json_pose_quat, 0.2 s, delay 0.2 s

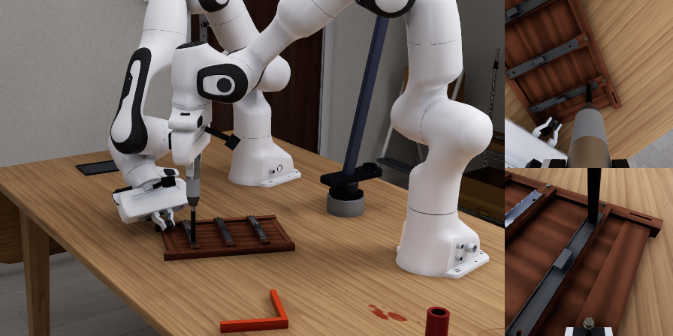R 486 -106 30, -7 77 -64, 100 9 0, 2. L 479 12 208, -1 1 -100, 71 71 0, 32. Camera 1359 1529 774, -54 -78 -31, -83 56 2
{"right": {"position": [0.486, -0.106, 0.030], "rotation": [0.314, -0.611, -0.668, -0.287], "gripper": 0.002}, "left": {"position": [0.479, 0.012, 0.208], "rotation": [0.006, -0.384, -0.923, -0.001], "gripper": 0.032}}

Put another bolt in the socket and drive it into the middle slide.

{"right": {"position": [0.486, -0.106, 0.026], "gripper": 0.000}, "left": {"position": [0.479, 0.013, 0.209], "rotation": [0.007, -0.384, -0.923, -0.003], "gripper": 0.000}}
